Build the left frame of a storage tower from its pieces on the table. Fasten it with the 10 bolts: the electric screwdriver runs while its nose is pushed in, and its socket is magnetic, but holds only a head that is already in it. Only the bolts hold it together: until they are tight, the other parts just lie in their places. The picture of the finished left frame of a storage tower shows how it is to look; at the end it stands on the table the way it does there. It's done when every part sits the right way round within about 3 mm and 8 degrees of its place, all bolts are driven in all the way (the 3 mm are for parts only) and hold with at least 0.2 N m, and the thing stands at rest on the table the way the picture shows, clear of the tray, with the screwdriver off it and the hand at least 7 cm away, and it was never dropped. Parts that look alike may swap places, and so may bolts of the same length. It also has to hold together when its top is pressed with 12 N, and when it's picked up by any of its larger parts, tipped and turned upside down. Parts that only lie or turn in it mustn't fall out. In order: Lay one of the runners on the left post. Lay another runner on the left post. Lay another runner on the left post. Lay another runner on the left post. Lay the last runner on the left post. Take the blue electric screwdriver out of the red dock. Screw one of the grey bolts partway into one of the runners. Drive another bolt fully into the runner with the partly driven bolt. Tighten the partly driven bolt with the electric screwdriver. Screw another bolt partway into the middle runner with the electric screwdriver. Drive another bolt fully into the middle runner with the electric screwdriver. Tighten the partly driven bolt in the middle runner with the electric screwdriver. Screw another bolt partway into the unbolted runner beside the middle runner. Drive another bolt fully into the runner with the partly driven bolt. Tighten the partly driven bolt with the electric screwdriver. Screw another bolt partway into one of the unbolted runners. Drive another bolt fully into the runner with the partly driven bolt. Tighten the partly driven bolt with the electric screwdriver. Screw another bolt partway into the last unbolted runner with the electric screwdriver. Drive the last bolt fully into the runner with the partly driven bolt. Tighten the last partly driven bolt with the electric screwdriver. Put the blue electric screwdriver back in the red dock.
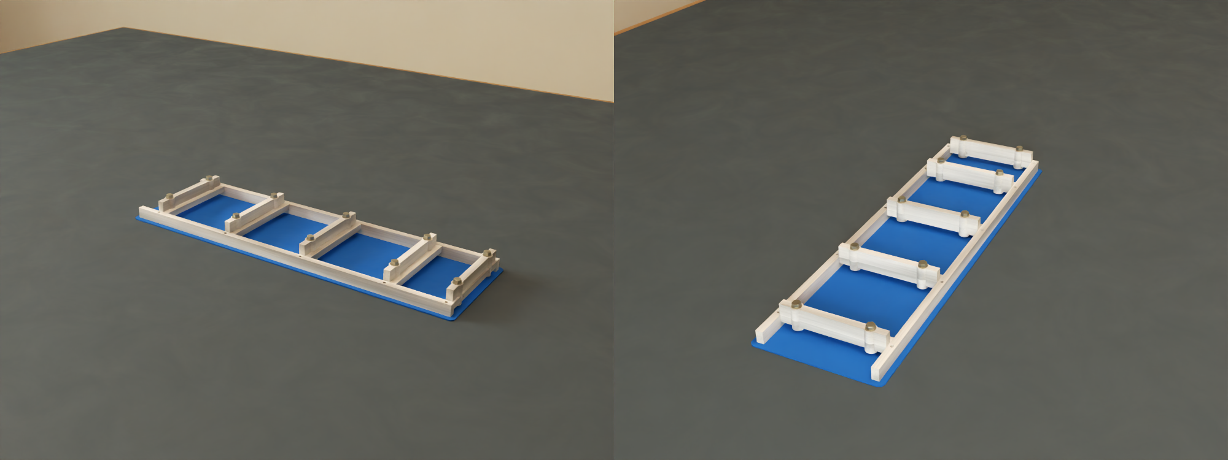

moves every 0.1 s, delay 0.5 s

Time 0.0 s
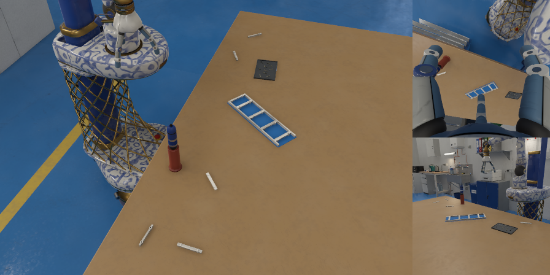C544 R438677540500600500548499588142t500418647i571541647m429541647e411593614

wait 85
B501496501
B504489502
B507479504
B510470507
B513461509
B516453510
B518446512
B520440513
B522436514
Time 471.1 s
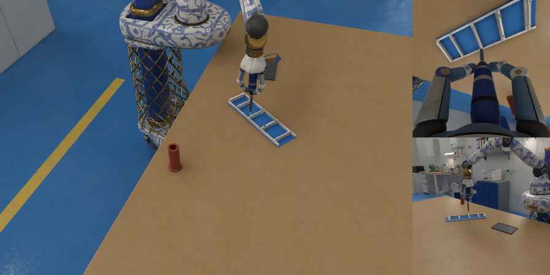C544 R543721544499600497467497406020t500482645i519512645m488508646e521620613

Rt502528483
Rt502528483
Rt502528483
Rt502528483
Rt502528483
Rt502528483
Rt502528483
Rt502528483
Rt502528483
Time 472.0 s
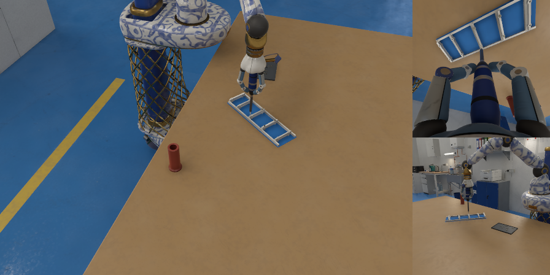C544 R543721544499600497467497406020t500482645i519512645m488508646e521620613

Rt502528483
Rt502528483
Rt502528483
Rt502528483
Rt502528483 B502501500
Rt502528483 B504503500
Rt502528483 B504503500
Rt502528483 B502502500
Rt502528483
Rt502528483
Rt502528483
Rt502528483
Rt502528483
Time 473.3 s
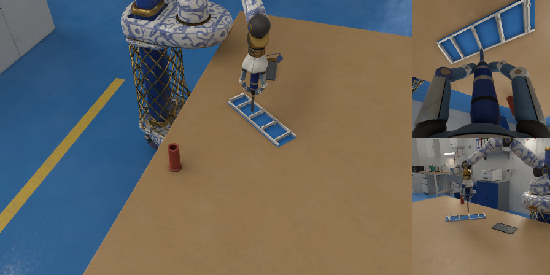C544 R544721544499600497467497406020t500482645i519512645m488508646e522620614

Rt502528483
Rt502528483
Rt502528483
Rt502528483
Rt502528483
Rt502528483
Rt502528483i466476471
Rt502528483
Rt502528483
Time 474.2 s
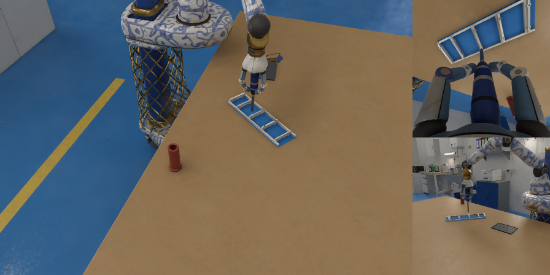C544 R544721544499600497467497406020t500482645i519512645m488508646e522620614

Rt502527483
Rt502527483
Rt502528483
Rt502528483
Rt502527483
R500502500t502527483
R500504500t502528483
R500505500t502528483e500507501
R500503500t502527483
Rt502527483
Rt502528483
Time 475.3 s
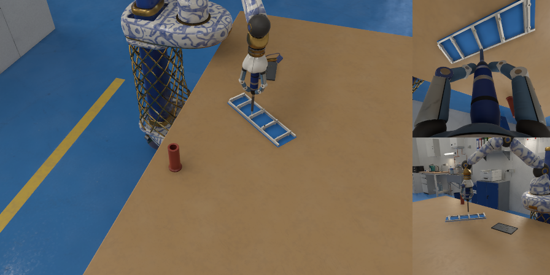C544 R544721544499600497467497406020t500482645i519512645m488507646e522620614

Rt502528483
Rt502527483
Rt502527483
Rt502528483
Rt502528483
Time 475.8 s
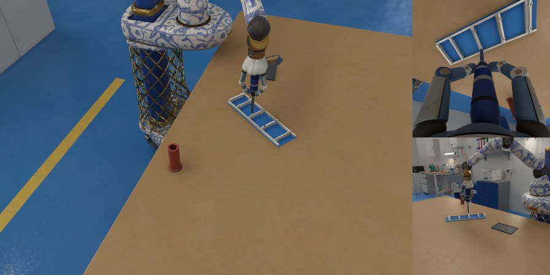C544 R544723544499600497467497406020t500482645i519512645m488508646e523622614

Rt502527483
Rt502527483
Rt502528483
Rt502528483
Rt502527483
R500500501t502527483
R500502501t502528483
R500503501t502528483
R500503500t502527483
R500503500t502527483
Rt502528483
Rt502527483
R501501500t502527483
R501500500t502527483
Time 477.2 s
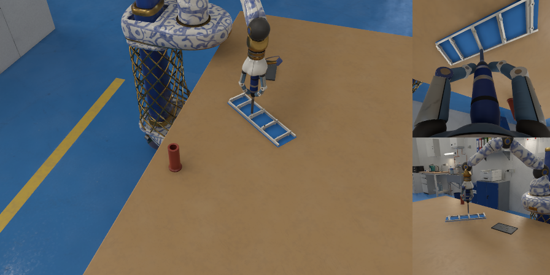C544 R544725545499600497467497406020t500482645i519512645m488508646e523622614

Rt502527483
R500500501t502528483
R499500502t502527483i465477471
R498500501t502527483
Rt502527483
R499500499t502528483
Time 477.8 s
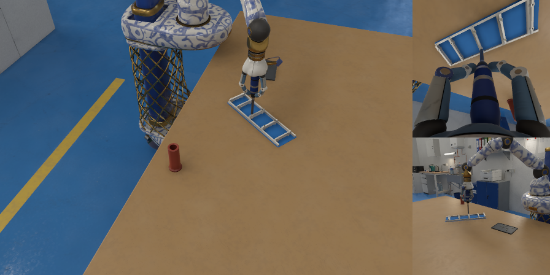C544 R544725545499600497467497406020t500482645i519512645m488507645e523623613

R499499498t502528483
Rt502527484m529483477
R501500498t502527484
Rt502527483
R502500500t502528483
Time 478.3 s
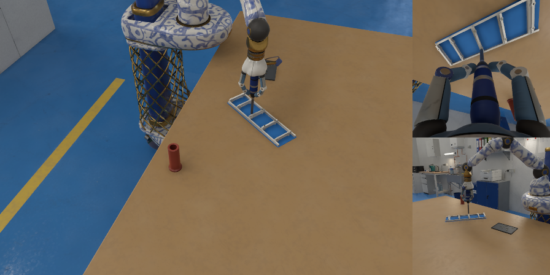C544 R544725545499600497467497406020t500482645i519512645m488507645e523622614

R501499501t502528483
R500499501t502527483
R499499501t502528483
Rt502528483
Rt502528483
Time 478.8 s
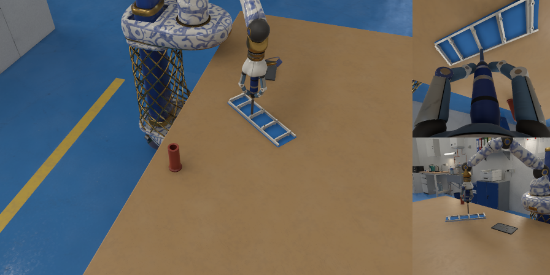C544 R544725544499600498467497406020t500482645i519512645m488507646e523623613

Rt502527483
Rt502527483
Rt502528483e505502502
Rt502528483
Rt502528483
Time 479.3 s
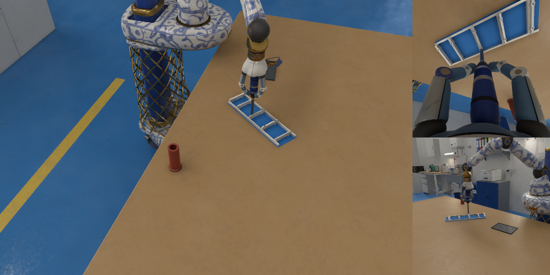C544 R544725544499600497467497406020t500482645i519512645m488508646e523623613

Rt502527483
Rt502528483
Rt502528483
Rt502528483
Rt502528483
Rt502528483
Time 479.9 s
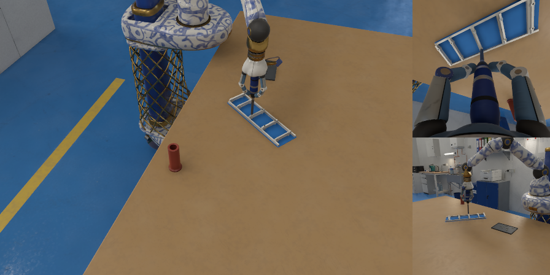C544 R544725545499600497467497406020t500482645i519512645m488507646e524623614

Rt502528483
Rt502528483
Rt502528483
Rt502528483
Rt502528483
Rt502528483
Rt502528483
Rt502528483
Rt502528483m528483477
Rt502528483
Rt502528483
Rt502528483
Rt502528483
Rt502528483
Rt502528483
Rt502528483
Rt502528483
R500500500t502528483
R500502500t502528483
R500506501t502527483
R500507501t502527483e500508500
Rt502528483
Rt502527483
Rt502527483
R500504500t502527483
Rt502527483
Rt502527483
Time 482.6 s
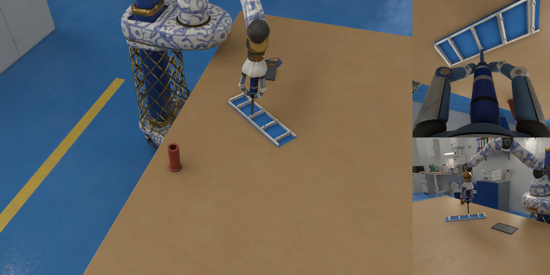C544 R544726545499600497467497406020t500482645i519512645m488507645e524624614

Rt502527483
Rt502527483
Rt502527483i466476471
Rt502527483
Rt502527484m528484478
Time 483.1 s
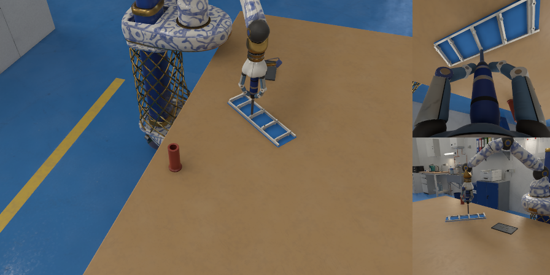C544 R544726545499600497467497406020t500482645i519512645m488507645e524625614

Rt502527484
Rt502527484
Rt502527483
Rt502527483
Rt502527483
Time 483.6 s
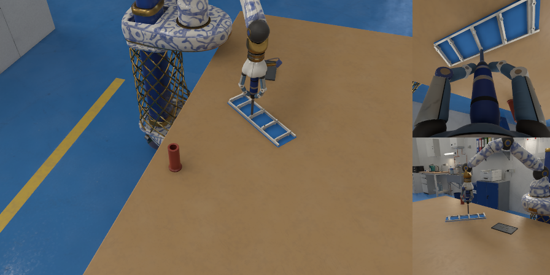C544 R544726545499600497467497406020t500482645i519512645m488507645e524625614

Rt502527483
Rt502527483
Rt502527483
Rt502527483
Rt502527483
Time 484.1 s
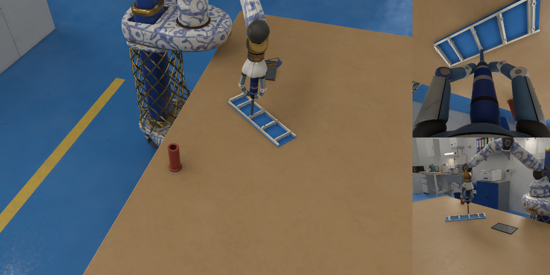C544 R544726545499600497467497406020t500482645i519512645m488507645e524625614

Rt502527483
Rt502527483
Rt502527483
Rt502527483
Rt502527483
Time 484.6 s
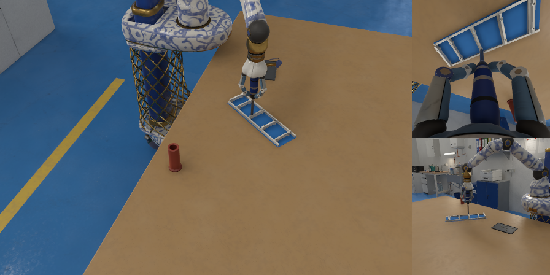C544 R544726545499600497467497406020t500482645i519512645m488508645e524625614

Rt502527484
Rt502527483
Rt502527483
Rt502527483
Rt502527483
Rt502527484
Rt502527484
Rt502527483
Rt502527483
Rt502527483
Rt502527484
Rt502527484
R500504500t502527483
R500507500t502527483
R500507500t502527484
R500507501t502527484
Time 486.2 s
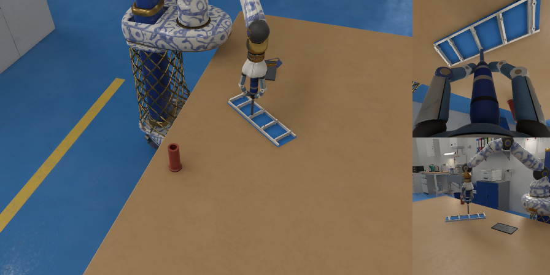C544 R544727545499600497467497406020t500482645i519512645m488507645e524625614

R500508501t502527484
R500508500t502527484
R500509500t502527484
Rt502527483
R500509501t500528483i465480474m532481471
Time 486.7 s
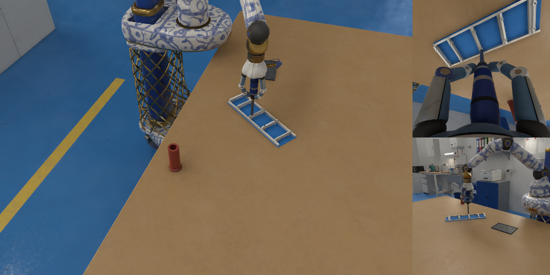C544 R544727544499600497467497406020t500482645i519511645m489507645e524625614

hold
R500510500
hold
hold
hold
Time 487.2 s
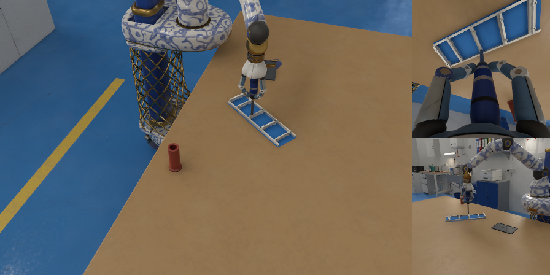C544 R544727544499600497467497406020t500482645i519511645m489508645e524625614

hold
hold
hold
hold
R500510501
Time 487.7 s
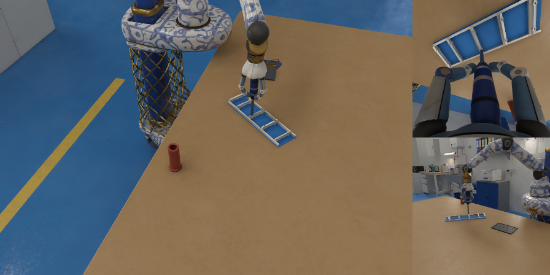C544 R544728544499600497467497406019t500482645i519512645m489507645e524625613

hold
hold
hold
Rt500527483
hold
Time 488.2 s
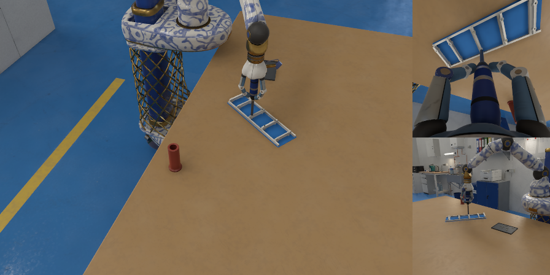C544 R544728544499600497467497406019t500482645i519512645m489507645e524626613

Rm527477473
hold
hold
R501510500
hold
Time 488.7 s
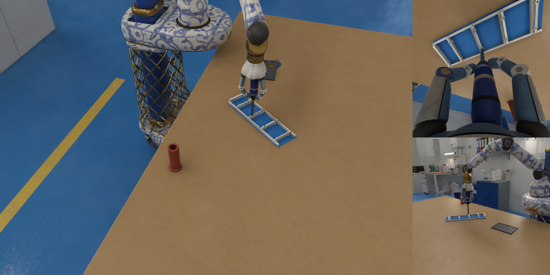C544 R544728545498600497468497405020t500483645i524509645m492510644e524626613

hold
hold
hold
hold
hold
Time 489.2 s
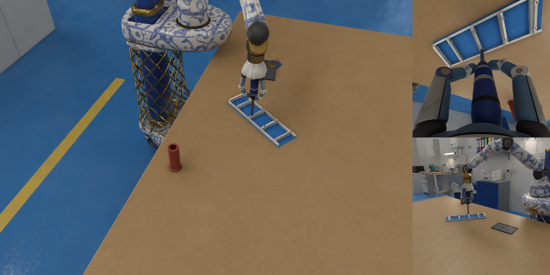C544 R544728545498600497467497406020t500483645i523510645m491510645e524626614

hold
Re506504500
hold
hold
hold
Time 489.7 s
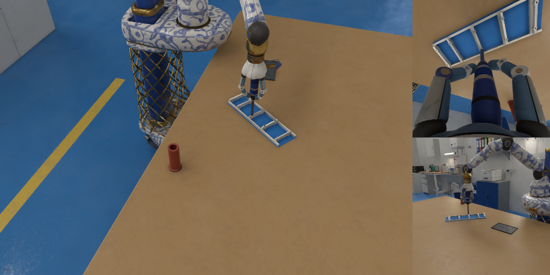C544 R544728545498600497467497406020t500483645i523510645m491510645e524626613

hold
hold
hold
Rt500522487i468484480m525482479
Rt500509496i486493495m510492494
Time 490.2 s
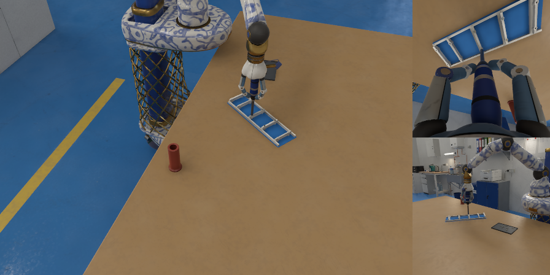C544 R544728545498600497467497406020t500483645i523510645m491510645e526626614

Rt500499500i500500501m500500501
Rt500499500i501500500m499500500
Rt500499500i501501500m499501500
Rt500499500i502501500m499501499
Rt500495500i504503500m496502500
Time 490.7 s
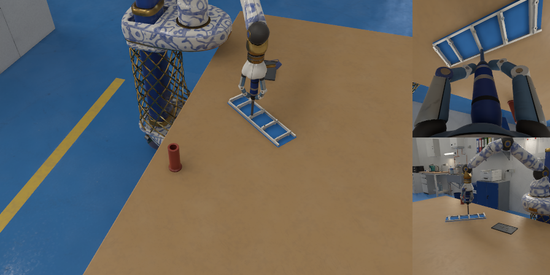C544 R544728545498600497467497406021t500483645i523510645m491510645e526626614

Rt500493500i504504500m488504500
Rt500494501i501503500m488503501
Ri499501500m492502501
Ri497500501m497500501
R500508500500500499500i497499500
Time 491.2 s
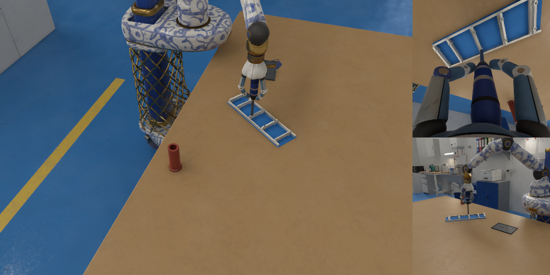C544 R544728544499600497467497406027t500479645i525512646m488511645e526626614

R501506500500500498500t500501500i499500500m501499500
R501505500t500504500i496498500m504497500
Ri496498500m504497500
Rt500504500i496498500m504497500
Rt500504500i496498500m505497500
